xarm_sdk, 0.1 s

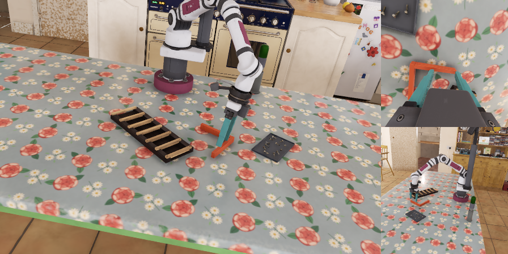R 448 238 51, 13 -15 -98, 94 -30 17, 54. Camera 1395 191 644, -86 -6 -51, -13 98 12
arm.set_servo_cartesian([447.8, 238.0, 51.0, 170.0, 5.9, 71.2])
arm.set_gripper_position(573)

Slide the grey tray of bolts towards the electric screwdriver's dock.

arm.set_servo_cartesian([432.4, 269.4, 50.1, 170.9, 2.4, 54.2])
arm.set_gripper_position(637)
